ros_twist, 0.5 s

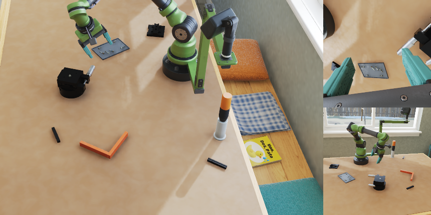R 356 81 205, -33 -20 -92, 85 37 -38, 83. Camera 364 1585 1354, -13 -70 -70, -99 14 4

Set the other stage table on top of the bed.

twist: {linear: {x: -0.007, y: -0.221, z: -0.017}, angular: {x: -0.05, y: -0.02, z: -0.82}}
gripper: {position: 0.086}
